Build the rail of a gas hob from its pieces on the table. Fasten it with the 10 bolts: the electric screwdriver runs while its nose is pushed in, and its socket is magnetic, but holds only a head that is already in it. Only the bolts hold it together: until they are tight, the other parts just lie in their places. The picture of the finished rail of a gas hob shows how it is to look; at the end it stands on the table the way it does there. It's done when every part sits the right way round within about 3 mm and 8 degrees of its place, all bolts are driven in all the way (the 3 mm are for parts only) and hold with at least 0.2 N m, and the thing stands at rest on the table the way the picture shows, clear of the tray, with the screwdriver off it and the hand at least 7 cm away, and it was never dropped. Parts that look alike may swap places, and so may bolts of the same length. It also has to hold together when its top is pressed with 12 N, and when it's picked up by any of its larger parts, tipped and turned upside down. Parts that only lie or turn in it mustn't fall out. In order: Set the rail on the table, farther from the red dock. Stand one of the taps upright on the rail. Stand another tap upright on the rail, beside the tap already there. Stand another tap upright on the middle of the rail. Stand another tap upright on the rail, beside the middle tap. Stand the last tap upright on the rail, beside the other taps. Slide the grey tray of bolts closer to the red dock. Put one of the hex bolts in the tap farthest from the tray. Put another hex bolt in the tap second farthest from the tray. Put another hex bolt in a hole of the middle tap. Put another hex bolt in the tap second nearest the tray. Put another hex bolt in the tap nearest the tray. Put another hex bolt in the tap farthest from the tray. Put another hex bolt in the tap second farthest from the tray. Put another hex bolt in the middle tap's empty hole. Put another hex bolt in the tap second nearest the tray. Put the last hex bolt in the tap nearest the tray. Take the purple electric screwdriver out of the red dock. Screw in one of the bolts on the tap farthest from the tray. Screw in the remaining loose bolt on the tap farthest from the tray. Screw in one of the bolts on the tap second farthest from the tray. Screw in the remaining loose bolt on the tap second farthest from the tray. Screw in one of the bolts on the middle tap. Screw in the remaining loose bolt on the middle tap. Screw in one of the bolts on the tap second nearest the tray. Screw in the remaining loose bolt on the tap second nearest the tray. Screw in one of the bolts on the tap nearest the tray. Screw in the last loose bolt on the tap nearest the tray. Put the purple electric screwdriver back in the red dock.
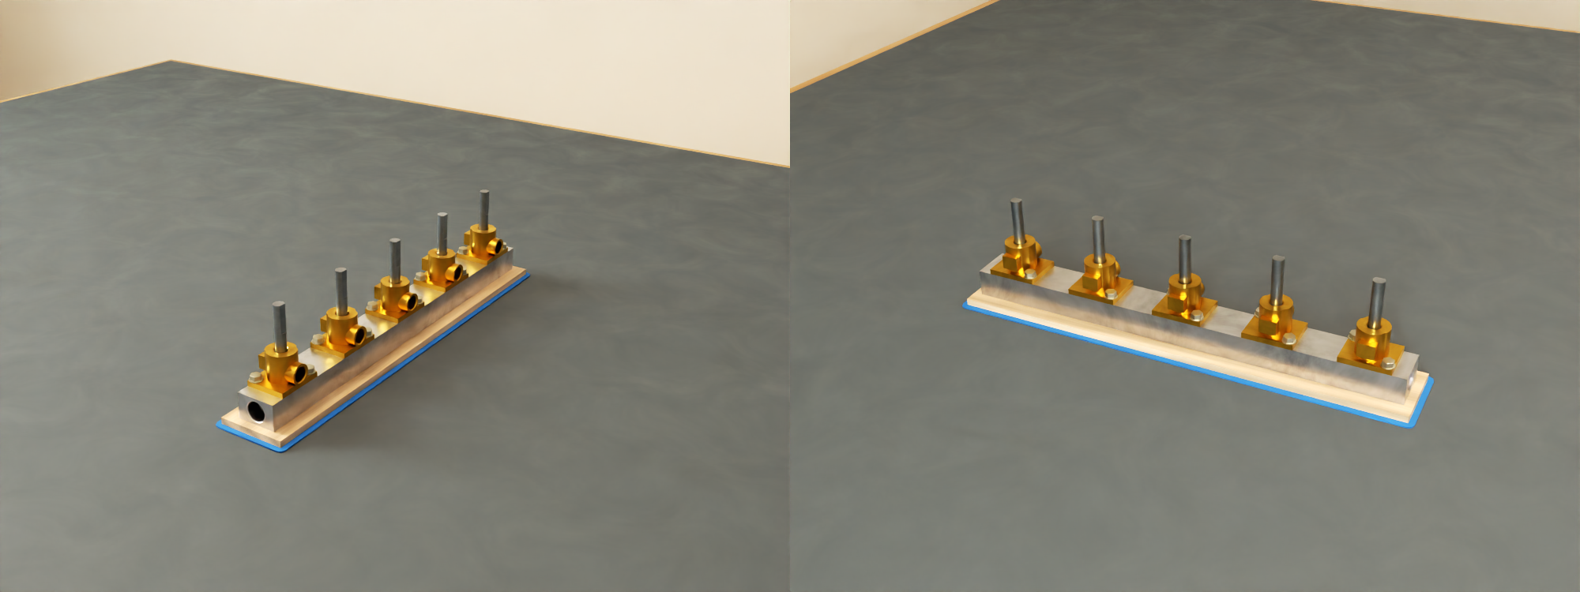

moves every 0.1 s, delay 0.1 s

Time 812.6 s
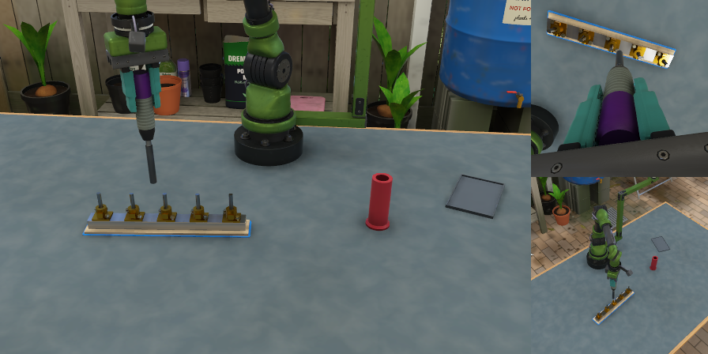C530 R441604491500600500407500463032e484541555

R452510509500529500500
R458511511500525501500
R466512508500519501500
R474513504500513500500
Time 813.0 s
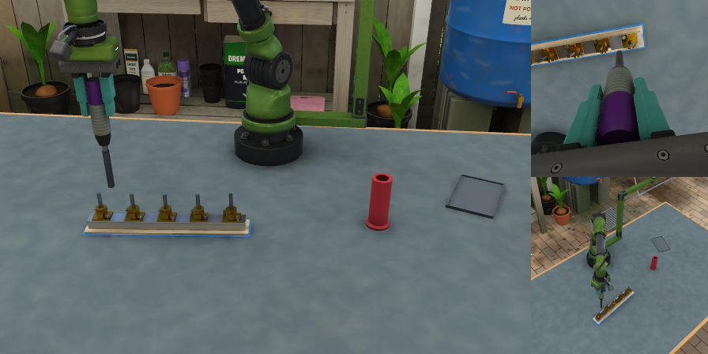C530 R420608495500600500400500505032e476545549

R484514501500507500500
R492514500
R498513499500501500500
R501511499
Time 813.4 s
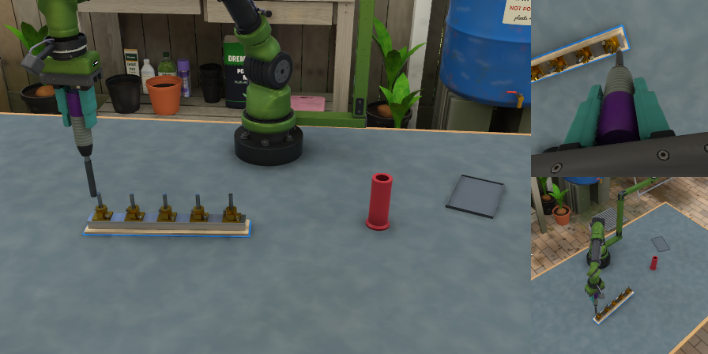C530 R413615496500600500402500518032e471548546

R502507499
R502504499
hold
hold
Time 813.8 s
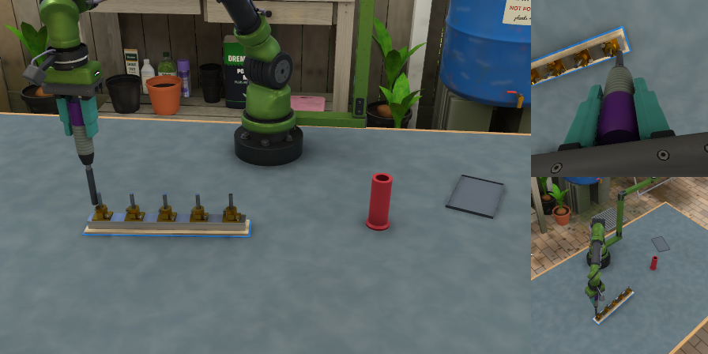C530 R413619495500600500402500519032e471549546

hold
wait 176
R500500500
R500503501
R500505501
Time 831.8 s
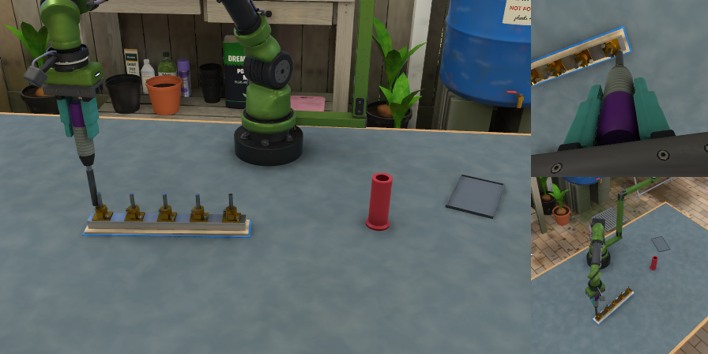C530 R413619495500600500402500519032e471549546

R500505501
R499503500
R499502500
R500503499
